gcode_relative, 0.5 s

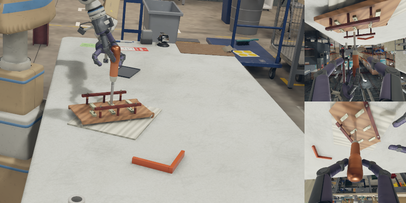R 487 -160 239, 44 7 -90, -13 99 1, 29, tips 0 -23 145, 0 22 145. L 433 -49 174, 43 -85 -31, 89 46 0, 60, tips 0 38 146, 0 -38 147. Base. Camera 1030 -1779 739, -22 91 -36, 96 27 9

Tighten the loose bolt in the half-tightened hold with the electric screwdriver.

T1 G91 G1 X0.6 Y-0.2 Z0.6 A0.0 B0.0 C0.0 S14.0
T2 G91 G1 X0.0 Y0.0 Z0.0 A0.0 B0.0 C0.0 S60.1
